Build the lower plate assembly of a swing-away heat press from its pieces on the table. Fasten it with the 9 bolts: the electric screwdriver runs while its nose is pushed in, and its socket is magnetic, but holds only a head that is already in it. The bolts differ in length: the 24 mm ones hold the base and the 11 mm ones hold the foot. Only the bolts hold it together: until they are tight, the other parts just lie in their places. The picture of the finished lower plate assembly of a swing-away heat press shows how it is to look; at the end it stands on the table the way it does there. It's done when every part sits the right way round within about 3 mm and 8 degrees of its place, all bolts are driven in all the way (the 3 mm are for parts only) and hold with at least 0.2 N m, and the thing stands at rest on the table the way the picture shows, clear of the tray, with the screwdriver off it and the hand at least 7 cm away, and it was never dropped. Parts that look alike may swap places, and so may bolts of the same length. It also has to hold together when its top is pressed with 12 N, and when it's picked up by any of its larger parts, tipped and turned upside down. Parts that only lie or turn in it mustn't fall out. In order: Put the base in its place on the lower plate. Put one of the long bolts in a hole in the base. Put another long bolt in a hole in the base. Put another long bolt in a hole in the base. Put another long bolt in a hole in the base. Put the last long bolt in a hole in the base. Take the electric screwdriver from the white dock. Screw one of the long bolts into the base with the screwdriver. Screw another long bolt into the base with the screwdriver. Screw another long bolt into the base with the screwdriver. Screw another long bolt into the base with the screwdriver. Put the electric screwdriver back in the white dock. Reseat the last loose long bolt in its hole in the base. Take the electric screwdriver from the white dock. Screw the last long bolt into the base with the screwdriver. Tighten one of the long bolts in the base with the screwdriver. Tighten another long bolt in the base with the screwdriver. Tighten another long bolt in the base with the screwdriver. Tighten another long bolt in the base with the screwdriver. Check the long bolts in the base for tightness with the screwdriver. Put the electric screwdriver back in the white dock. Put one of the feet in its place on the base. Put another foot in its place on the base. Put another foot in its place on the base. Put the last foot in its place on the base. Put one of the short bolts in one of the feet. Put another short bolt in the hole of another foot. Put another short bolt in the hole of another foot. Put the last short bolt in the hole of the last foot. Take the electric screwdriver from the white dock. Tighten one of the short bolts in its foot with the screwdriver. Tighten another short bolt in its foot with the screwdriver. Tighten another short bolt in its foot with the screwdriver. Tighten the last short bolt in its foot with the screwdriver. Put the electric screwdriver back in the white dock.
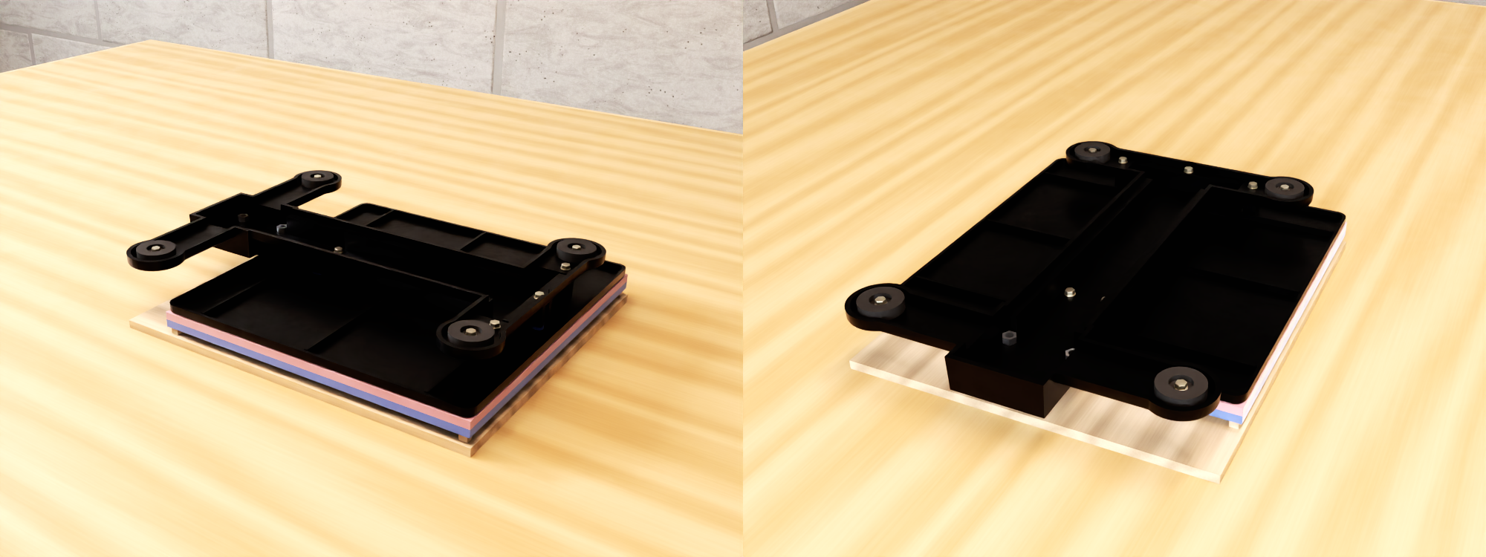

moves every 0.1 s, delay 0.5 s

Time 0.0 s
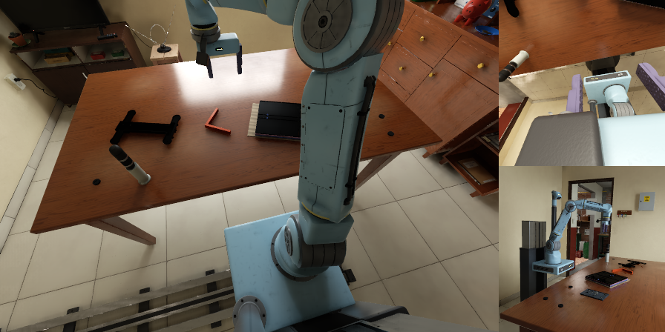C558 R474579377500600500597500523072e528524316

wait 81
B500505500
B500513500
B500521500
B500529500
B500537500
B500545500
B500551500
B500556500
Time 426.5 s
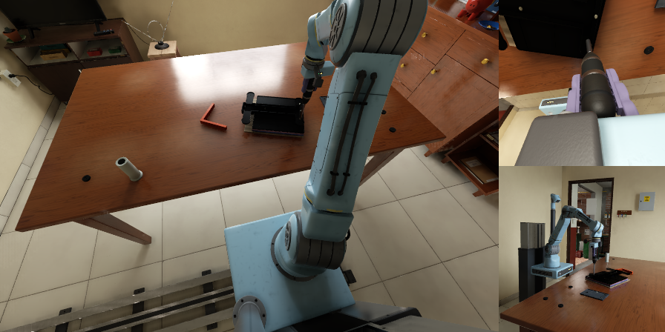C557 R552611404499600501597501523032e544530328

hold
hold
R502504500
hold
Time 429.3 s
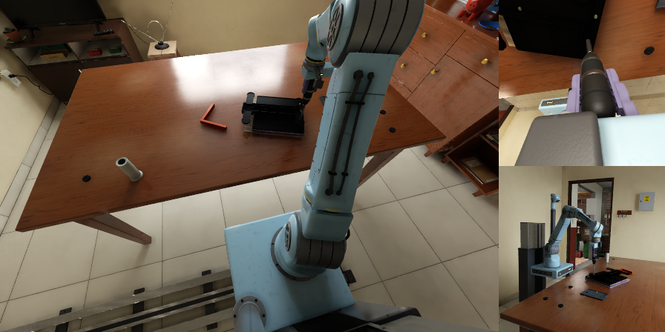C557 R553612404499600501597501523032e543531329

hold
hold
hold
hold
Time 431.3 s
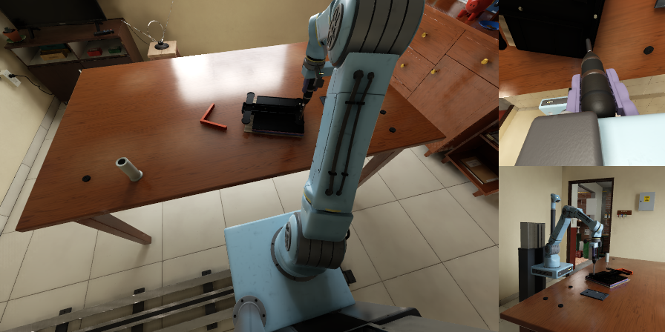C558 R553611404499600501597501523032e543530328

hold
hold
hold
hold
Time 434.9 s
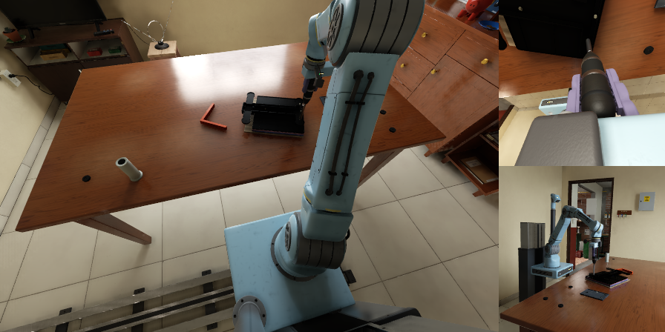C558 R553611404499600501597501523032e543530328

hold
hold
hold
hold
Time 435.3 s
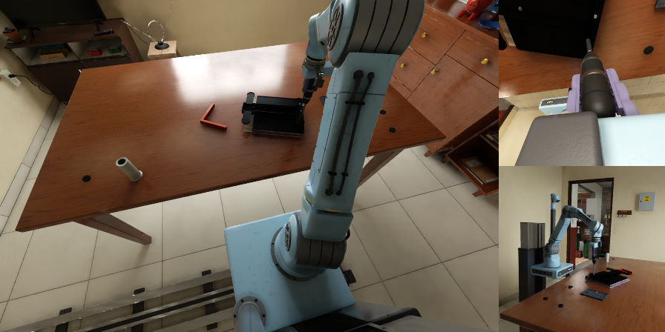C558 R553611404499600501597501523032e543530328

hold
hold
hold
hold
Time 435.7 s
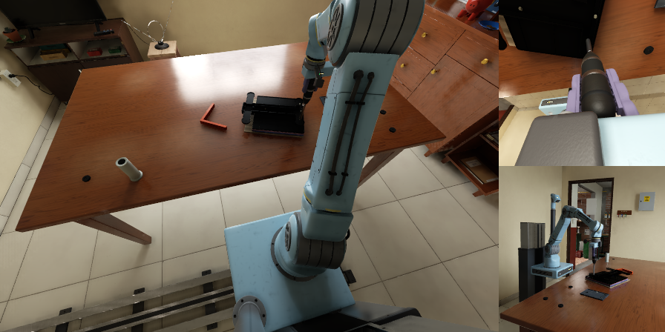C558 R553611404499600501597501523032e543530328

hold
hold
hold
hold
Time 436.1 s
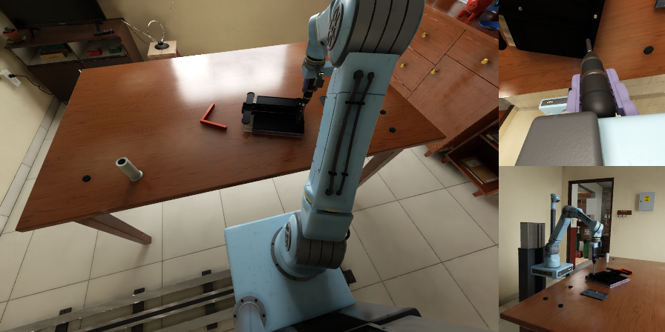C558 R553611404499600501597501523032e543530328

hold
hold
hold
hold
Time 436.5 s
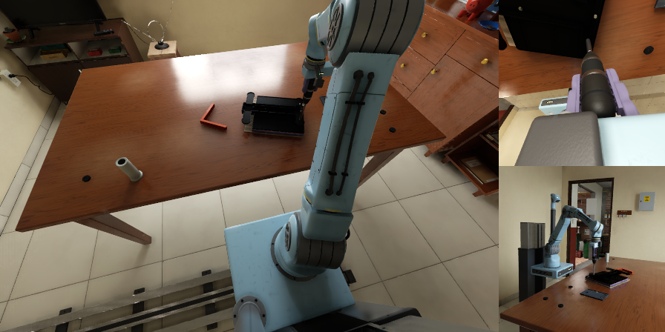C558 R553611404499600501597501523032e543530328

hold
hold
R501503500
R501505500
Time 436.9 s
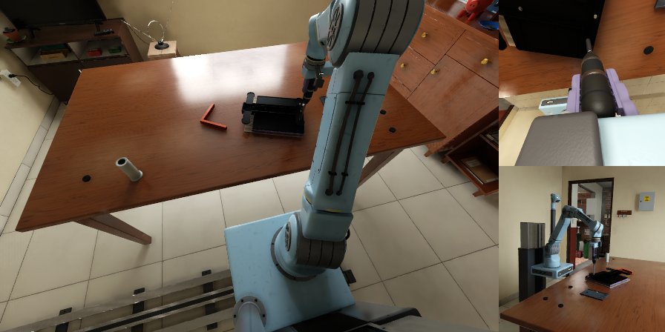C558 R553611404499600501597501523032e543530328

R501506500
R501506500
hold
hold
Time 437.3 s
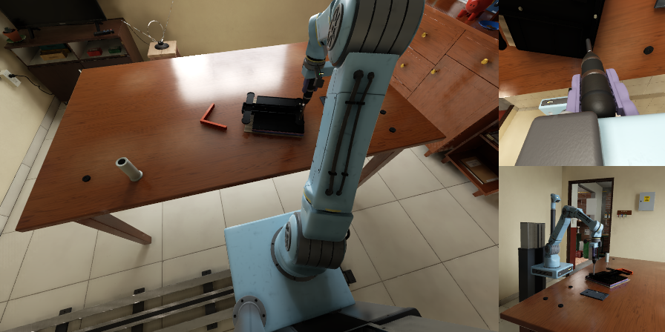C557 R553611404499600501597501523032e543530328

hold
hold
hold
R502503500
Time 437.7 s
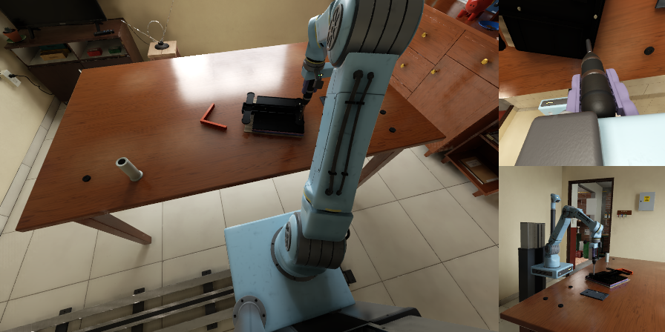C557 R553612404499600501597501523032e543531329

R502500500
R502498500
R501499500
hold
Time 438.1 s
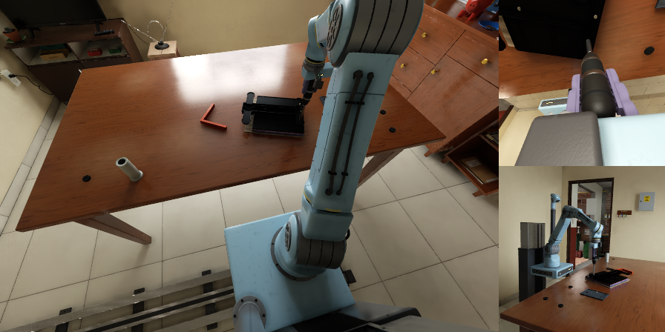C557 R553612404499600501597501523032e543531329

hold
hold
hold
hold
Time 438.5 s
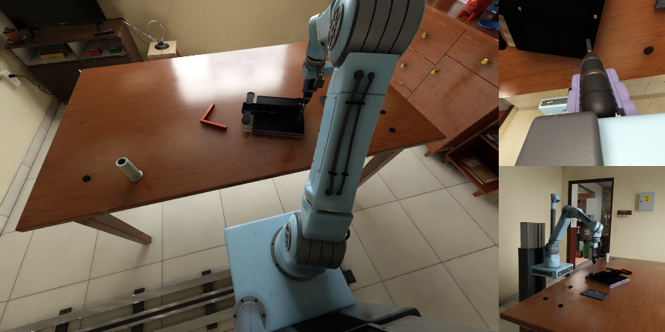C558 R553611404499600501597501523032e543530328

hold
hold
hold
hold
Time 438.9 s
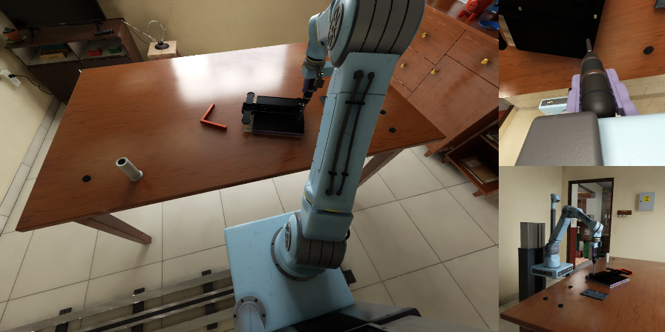C558 R553611404499600501597501523032e543530328

hold
hold
hold
hold
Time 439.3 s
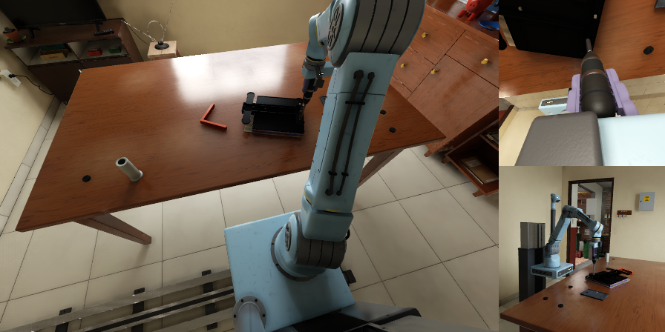C558 R553611404499600501597501523032e543530328

hold
hold
hold
hold
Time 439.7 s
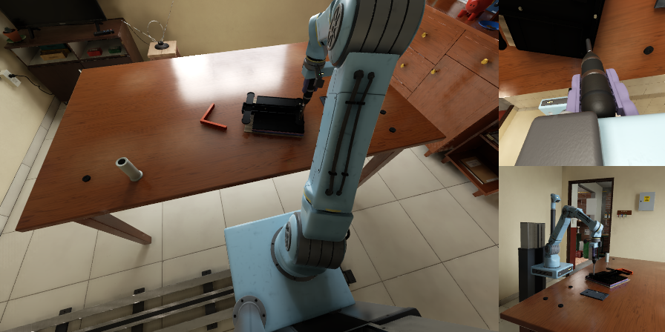C558 R553611404499600501597501523032e543530328

hold
hold
hold
hold
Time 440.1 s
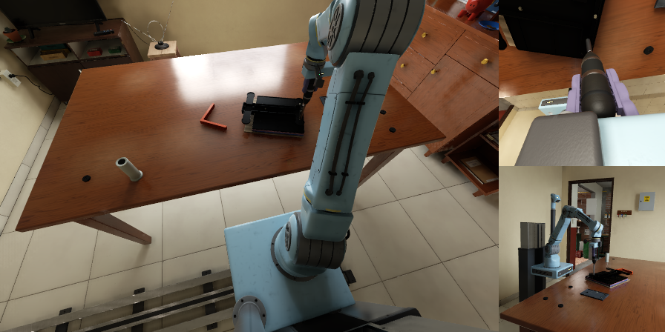C558 R553611404499600501597501523032e543530328

hold
hold
hold
hold
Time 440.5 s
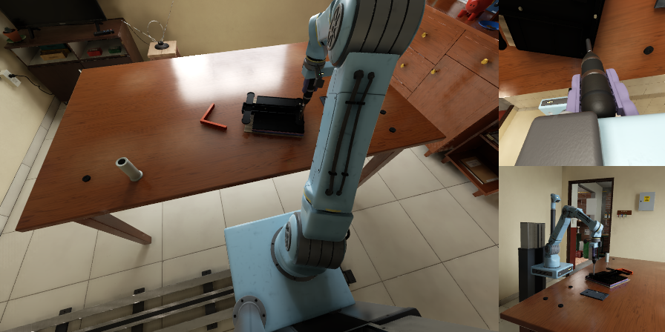C558 R553611404499600501597501523032e543530328

hold
hold
hold
hold
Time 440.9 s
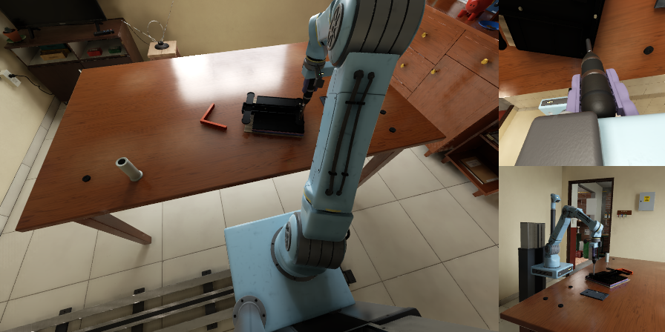C558 R553611404499600501597501523032e543530328

hold
hold
hold
hold
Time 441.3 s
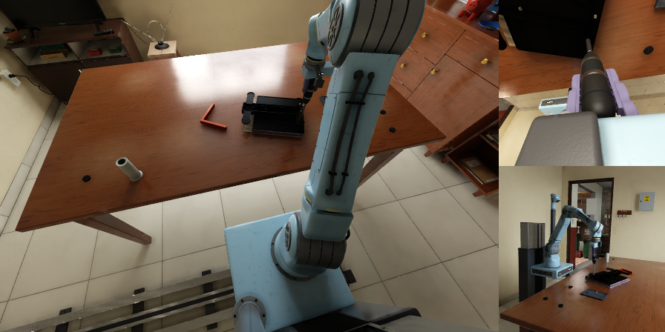C558 R553611404499600501597501523032e543530328

hold
hold
hold
hold
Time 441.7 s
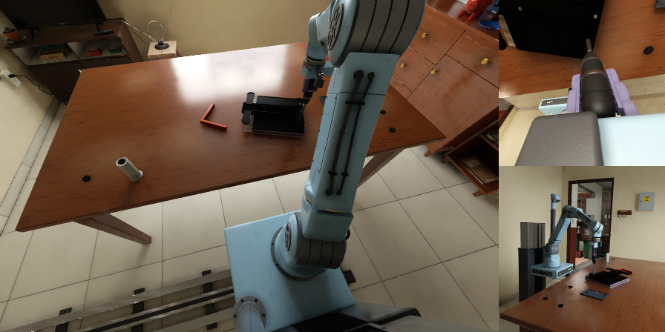C558 R553611404499600501597501523032e543530328

hold
hold
hold
hold
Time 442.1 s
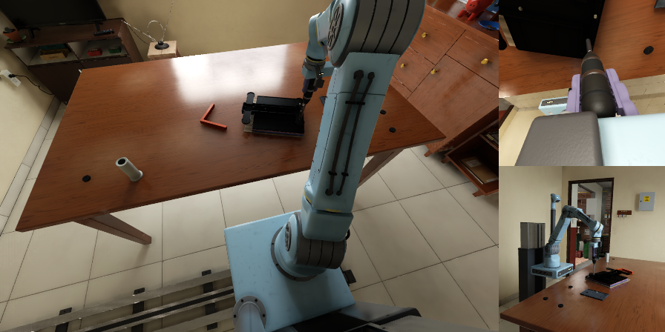C558 R553611404499600501597501523032e543530328

hold
hold
hold
hold
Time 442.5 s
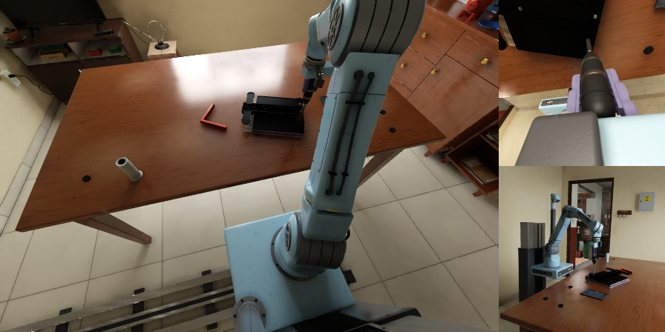C558 R553611404499600501597501523032e543530328

hold
hold
hold
hold
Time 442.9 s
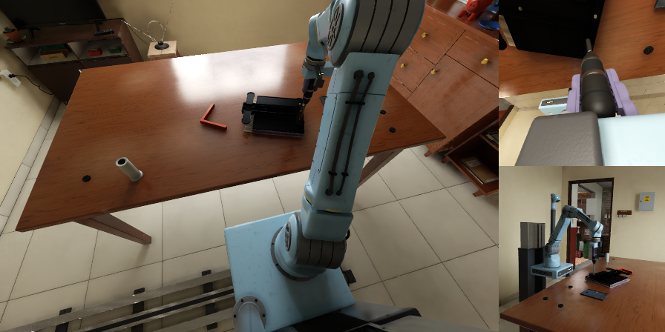C558 R553611404499600501597501523032e543530328

hold
hold
hold
hold
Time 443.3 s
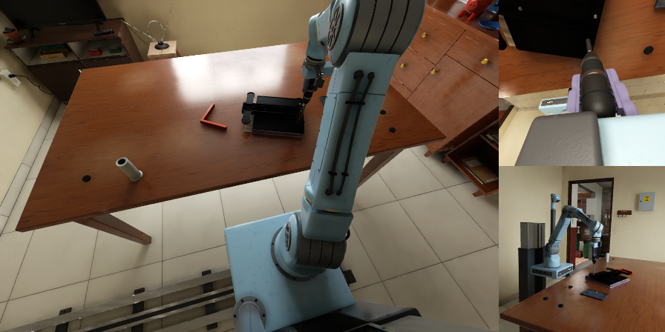C558 R553611404499600501597501523032e543530328

hold
hold
R500502500
hold
